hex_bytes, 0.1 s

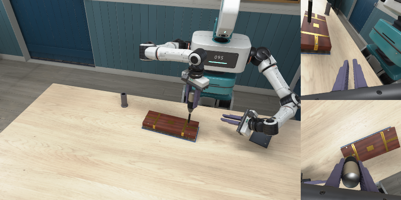R 209 696 852, 1 100 1, -63 0 77, 37. L 415 838 896, -54 44 72, 49 -53 69, 13. Base. Camera 938, 0 62 78, 100 0 0

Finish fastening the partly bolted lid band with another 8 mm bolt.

86C81883D80D7FB823FFF7CD8327BE8527B06C6E9D800800800
